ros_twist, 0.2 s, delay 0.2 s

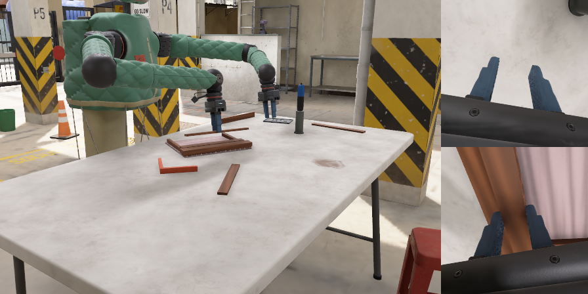R 657 -215 84, 15 -12 -98, -76 62 -19, 30. L 762 173 83, 16 -9 -98, 86 -47 18, 40. Base. Camera 1387 -1719 470, -41 87 -27, 90 43 0

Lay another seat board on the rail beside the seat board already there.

right_twist: {linear: {x: -0.072, y: 0.004, z: -0.056}, angular: {x: 0.00, y: 0.01, z: 0.04}}
right_gripper: {position: 0.022}
left_twist: {linear: {x: 0.000, y: 0.000, z: 0.000}, angular: {x: 0.00, y: 0.00, z: 0.00}}
left_gripper: {position: 0.040}
cmd_vel: {linear: {x: 0.000, y: 0.000}, angular: {z: 0.00}}
